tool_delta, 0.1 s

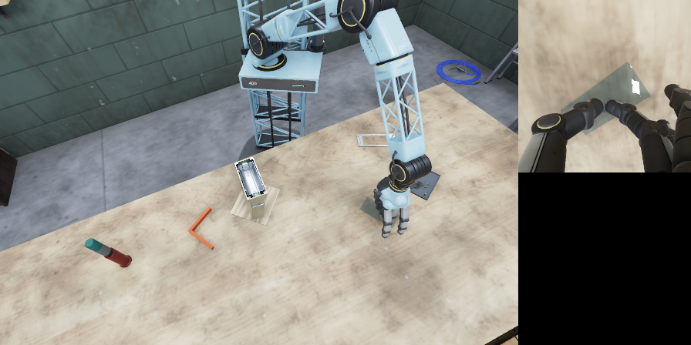R 384 930 435, 0 100 0, 18 0 -98, 2, tips 0 -14 175, 30 94 176, 0 11 178, -30 94 176. Base. Camera 970, -8 82 56, 100 10 0

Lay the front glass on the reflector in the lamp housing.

R495500491500500500498t500511494i500501500m500481490r500501500 B500500500
